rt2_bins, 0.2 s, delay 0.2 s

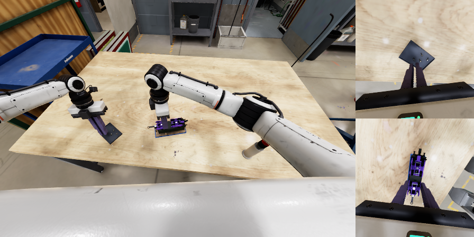R 453 50 89, -2 -1 -100, -99 -14 2, 42. L 436 366 43, -27 -3 -96, 10 -100 1, 8. Base. Head -2 56. Camera 141 -3 582, 56 -2 -83, -4 -100 0

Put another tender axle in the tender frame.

0 128 128 137 129 128 127 177 128 128 128 128 128 128 237 128 128 128 128 128
